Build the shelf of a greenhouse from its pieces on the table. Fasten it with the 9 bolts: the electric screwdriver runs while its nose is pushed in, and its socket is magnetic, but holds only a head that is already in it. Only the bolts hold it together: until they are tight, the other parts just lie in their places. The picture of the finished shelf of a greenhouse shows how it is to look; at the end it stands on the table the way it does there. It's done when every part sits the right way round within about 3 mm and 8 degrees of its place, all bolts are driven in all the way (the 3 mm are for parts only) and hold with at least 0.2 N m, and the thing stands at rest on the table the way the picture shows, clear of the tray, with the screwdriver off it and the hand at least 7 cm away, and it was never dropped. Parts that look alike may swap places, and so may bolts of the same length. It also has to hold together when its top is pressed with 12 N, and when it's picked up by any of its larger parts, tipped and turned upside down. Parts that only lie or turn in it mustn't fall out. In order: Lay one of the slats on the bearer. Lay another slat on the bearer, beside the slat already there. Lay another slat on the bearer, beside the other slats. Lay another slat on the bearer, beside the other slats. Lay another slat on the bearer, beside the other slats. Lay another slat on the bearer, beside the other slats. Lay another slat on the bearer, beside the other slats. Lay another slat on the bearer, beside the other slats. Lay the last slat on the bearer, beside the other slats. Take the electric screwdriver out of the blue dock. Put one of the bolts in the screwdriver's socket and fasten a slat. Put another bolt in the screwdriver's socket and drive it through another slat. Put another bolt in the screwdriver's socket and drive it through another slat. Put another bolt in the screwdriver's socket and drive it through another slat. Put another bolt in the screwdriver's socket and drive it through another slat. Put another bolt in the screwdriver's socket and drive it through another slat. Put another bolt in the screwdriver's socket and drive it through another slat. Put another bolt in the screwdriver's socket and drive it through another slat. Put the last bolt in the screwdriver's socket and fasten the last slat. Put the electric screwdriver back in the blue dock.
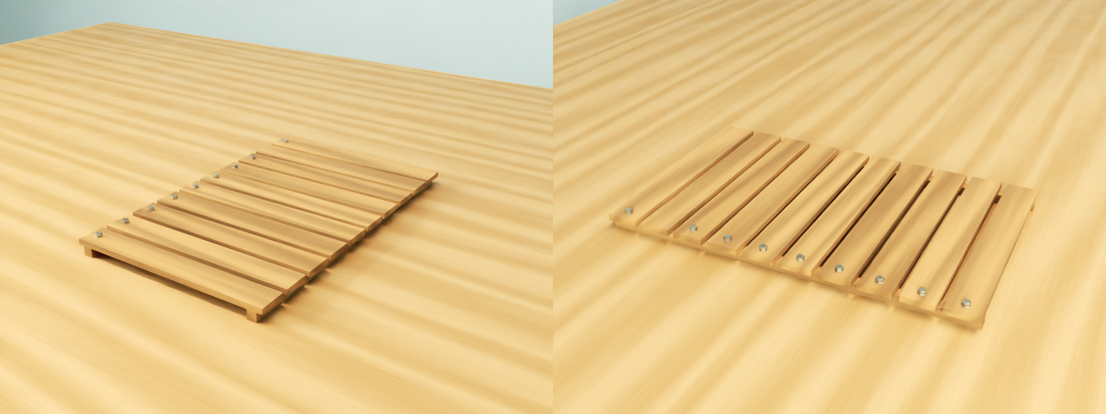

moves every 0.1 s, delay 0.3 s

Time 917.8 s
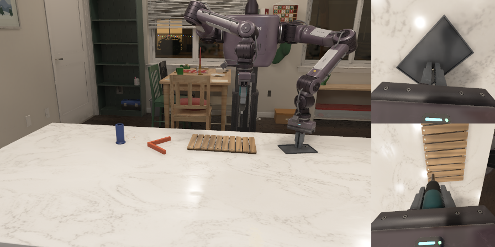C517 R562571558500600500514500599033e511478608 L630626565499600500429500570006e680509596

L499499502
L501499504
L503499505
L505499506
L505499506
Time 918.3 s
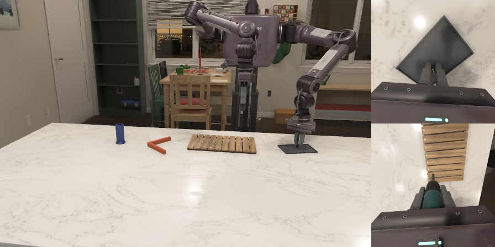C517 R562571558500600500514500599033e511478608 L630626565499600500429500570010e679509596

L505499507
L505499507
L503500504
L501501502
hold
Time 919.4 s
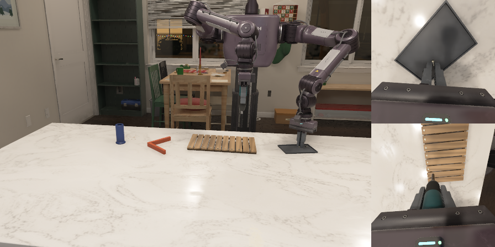C517 R562571558500600500514500599033e511478608 L634627569499600500429500570005e683509598

L500500501500500500497
hold
hold
hold
hold
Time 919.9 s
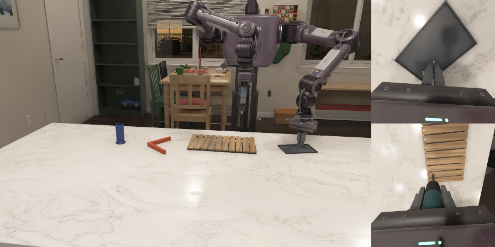C517 R562571558500600500514500599033e511478608 L634627569499600500429500571002e683509598

hold
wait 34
L499499501
L499494502
R499498501 L497486501
R499498501 L491475500500503500500
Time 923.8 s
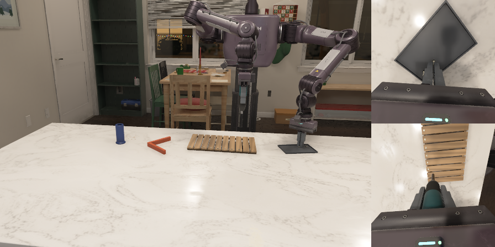C517 R562571558500600500514500599033e511478608 L634627569499600500429500570003e683509598

L482468499500506500500
R498499501 L469471497498509502500
L458477495495512507500e487491492
L449486493490515516500
L443493493485516526500
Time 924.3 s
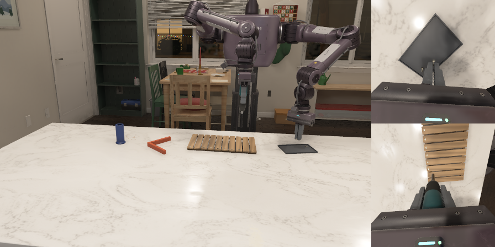C517 R562571557500600500514500599033e511478608 L628616568498600499433500575003e684504598

L440495495482516536500
L439493494481515542500e526536525
L440492493481512546500
L442491493482509547500
L445494494484506544500
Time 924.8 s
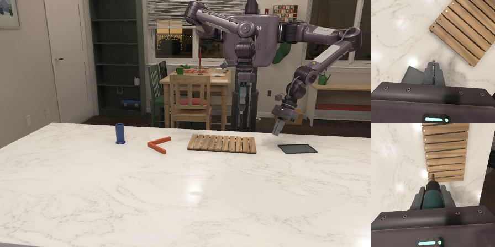C517 R561571557500600500514500599033e511478608 L598610564453586481458497591003e687506601

L451498495486503539500
L461502497490501529500
L470504498494499518500
L480502498498499508500
L489501499
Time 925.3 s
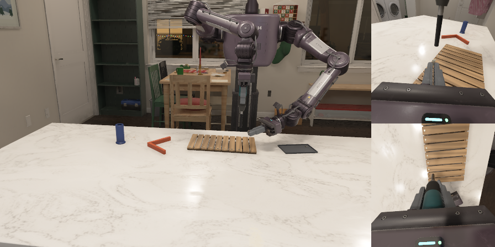C517 R561571557500600500514500599033e511477608 L571607559408527473472500596003e681534607

L495500499
hold
hold
hold
hold
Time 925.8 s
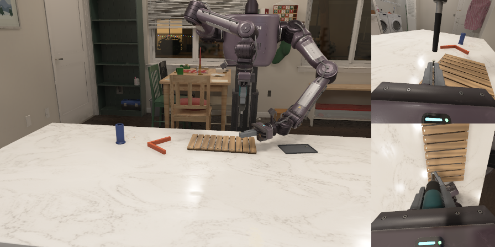C517 R561571557500600500514500599033e511477608 L561609557405511472472500596003e670545609

hold
hold
hold
hold
L500499501
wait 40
R500500502
R500502502
R500504502
R500505502
R501505502
R500504501
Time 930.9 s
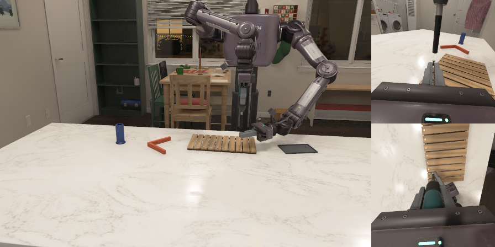C517 R561572557500600500514500599033e511478607 L561609557405511472471500596003e670545609

R500502501
hold
R500500502
R499500502
R499500501
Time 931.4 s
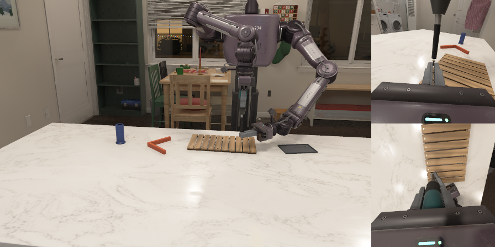C517 R562575557500600500514500599033e511479607 L561609557405511472471500596003e670545609

R499500501
R500501501
hold
R499499501
R499499502
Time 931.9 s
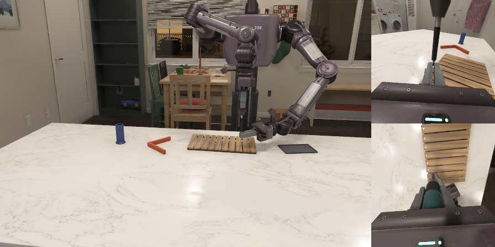C517 R562576557500600500514500599033e512480607 L561609557405511472471500596003e670545609

hold
hold
hold
hold
hold
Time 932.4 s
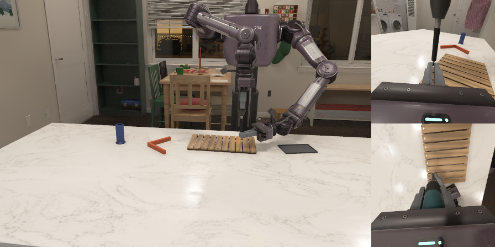C517 R562576557500600500514500599033e511480607 L561609557405511472471500596003e670545609

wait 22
R500499501
R500500501
R500501502
R499502502 L500498501499500501500
R499502501
R499502501
R499503501
R500504501 L499497501
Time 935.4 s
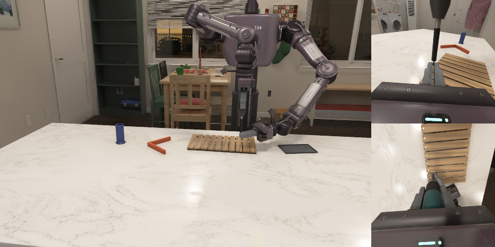C517 R562577557500600500514500599033e511481606 L561609557405511472471500596003e670545609

R500504501
R500504502
R499504502
hold
R499502501500500500500
